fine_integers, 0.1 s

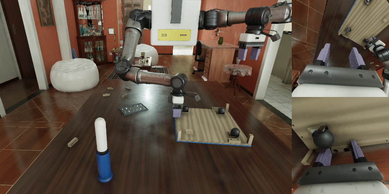R 448 -12 24, 0 -1 -100, 100 -8 0, 56. L 453 299 320, 0 0 -100, 26 -97 0, 55. Base. Camera 1294 -165 466, -92 -1 -39, -1 100 1
44833,-1177,2410,23057,21253,-34,5575,45293,29889,32012,31104,4081,-38,5531,0,0,0

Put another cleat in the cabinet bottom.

44800,-1083,2710,23057,21254,-34,5575,45273,29865,32004,31104,4080,-40,5532,-3,8,-1
